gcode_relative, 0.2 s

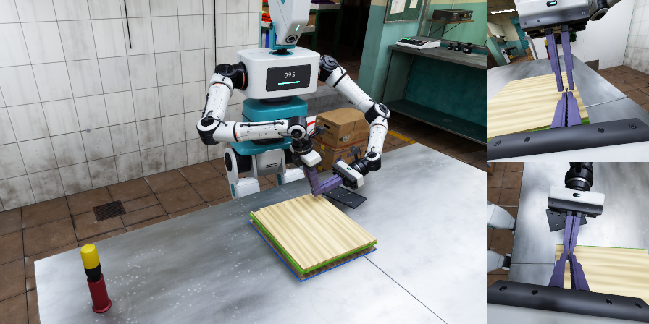R 485 -57 867, 0 37 -93, 100 0 0, 12. L 485 -48 835, 1 -95 -31, -100 0 0, 2. Base. Camera 1407 -735 1555, -81 35 -47, 39 92 2

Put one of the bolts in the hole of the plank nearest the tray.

T1 G91 G1 X0.3 Y0.5 Z-1.4
T2 G91 G1 X0.0 Y0.0 Z0.0 A0.0 B0.0 C0.0 S3.9
